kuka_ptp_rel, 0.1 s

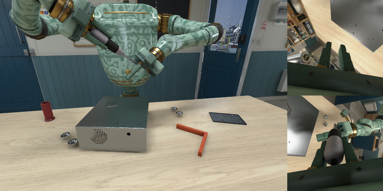R joints 82 30 -64 71 -91 115 -27, 491 -88 380, -42 70 -57, -34 46 82, 31. L joints 79 38 -94 111 63 -32 83, 485 -8 244, 36 -74 -57, 34 67 -65, 18. Torso joints 371. Base. Camera 981 -32 364, -93 13 -35, 14 99 -1

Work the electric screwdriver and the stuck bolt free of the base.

R: PTP_REL {A1 0.20, A2 -0.08, A3 -0.15, A4 -0.10, A5 -0.10, A6 0.03, A7 -3.55}
R: GRIP(0.0)
